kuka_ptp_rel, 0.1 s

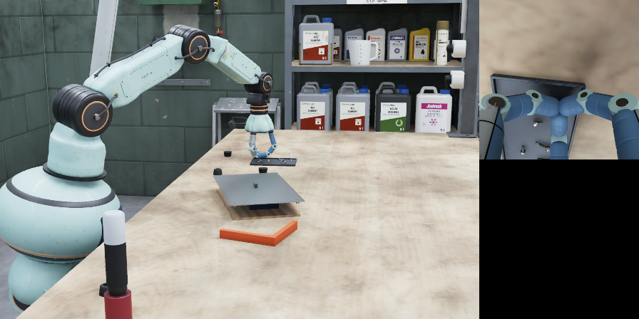R joints -56 53 61 -11 61 -8, 341 543 771, 1 0 -100, 36 93 0, 0, tips 0 -8 132, 7 4 132, -7 4 132. Torso joints 155. Base. Camera 687 -1643 1244, -18 96 -21, 98 18 -1

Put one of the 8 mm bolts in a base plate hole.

PTP_REL {A1 -0.05, A2 -0.27, A3 -0.14, A4 0.04, A5 0.42, A6 -0.04}
GRIP(0.0)
